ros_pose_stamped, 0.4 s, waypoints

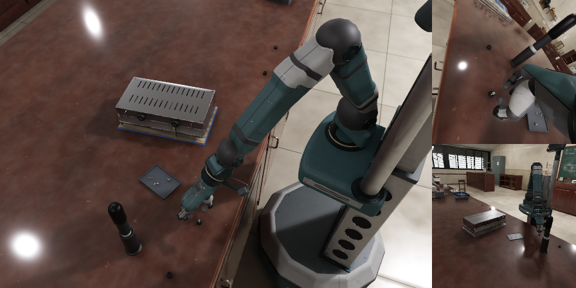R 327 471 27, 3 -1 -100, 48 88 1, 14, tips 17 27 107, 17 67 108, 6 43 74. Base. Camera 13 847 944, 34 -53 -78, -84 -53 -1
pose: {position: {x: 0.3272, y: 0.4709, z: 0.0274}, orientation: {x: 0.249, y: 0.968, z: 0.000, w: 0.015}}
gripper: {position: 0.0136}
thumb: {thumb_x: 0.0168, thumb_y: 0.0266, thumb_z: 0.1067}
index: {index_x: 0.0173, index_y: 0.0673, index_z: 0.1079}
middle: {middle_x: 0.0062, middle_y: 0.0432, middle_z: 0.0739}
base: {forward: 0.0000, left: 0.0000, turn_left: 0.000}

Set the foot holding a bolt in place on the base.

pose: {position: {x: 0.3172, y: 0.4774, z: -0.0049}, orientation: {x: 0.259, y: 0.966, z: 0.000, w: 0.001}}
gripper: {position: 0.0141}
thumb: {thumb_x: 0.0167, thumb_y: 0.0265, thumb_z: 0.1068}
index: {index_x: 0.0168, index_y: 0.0674, index_z: 0.1078}
middle: {middle_x: 0.0062, middle_y: 0.0432, middle_z: 0.0738}
